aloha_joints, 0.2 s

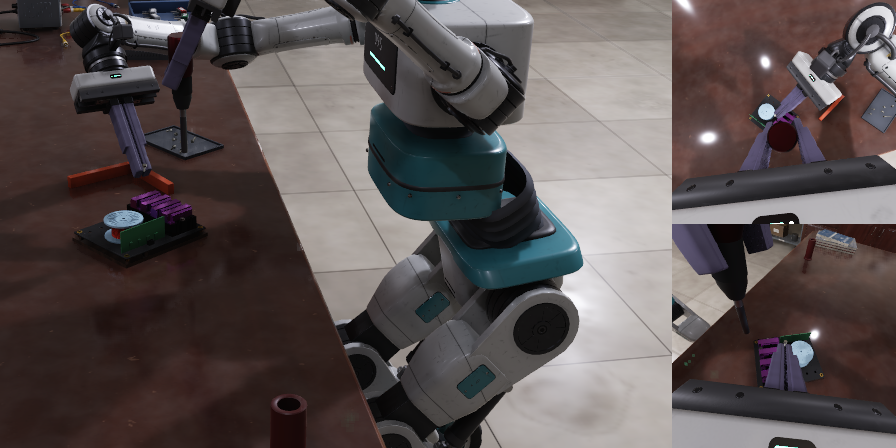R joints 76 11 -57 56 -74 88 -65, 535 56 107, -23 70 -68, 95 31 0, 2. L joints 132 24 -100 98 -73 82 -116, 480 51 253, 40 -6 -91, -15 -99 0, 37. Torso joints 205. Base. Camera 589 1675 758, -20 -88 -42, -98 21 4
[2.302, 0.413, -1.742, 1.715, -1.269, 1.432, -2.021, 0.29, 1.334, 0.197, -0.999, 0.981, -1.294, 1.531, -1.143, 0.01, 0.205, 0.000, 0.000, 0.000]

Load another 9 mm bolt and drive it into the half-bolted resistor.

[2.287, 0.409, -1.707, 1.719, -1.249, 1.402, -2.150, 0.20, 1.194, 0.326, -0.929, 1.132, -1.190, 1.555, -1.209, 0.00, 0.206, 0.000, 0.000, 0.000]
